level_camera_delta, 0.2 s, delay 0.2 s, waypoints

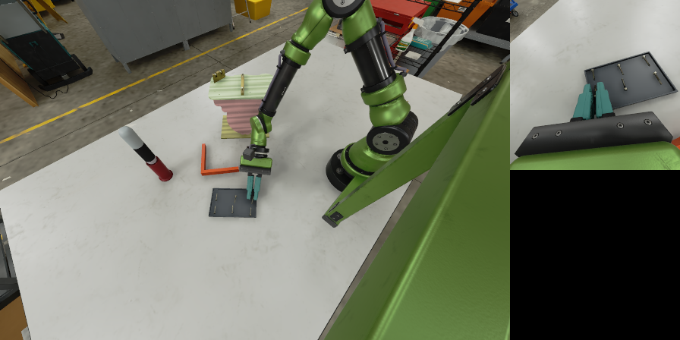R -7 505 210, -11 63 -77, -99 0 14, 11. Camera 1291, 0 86 51, 100 0 0

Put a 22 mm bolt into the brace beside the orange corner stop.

R496501500500490500500
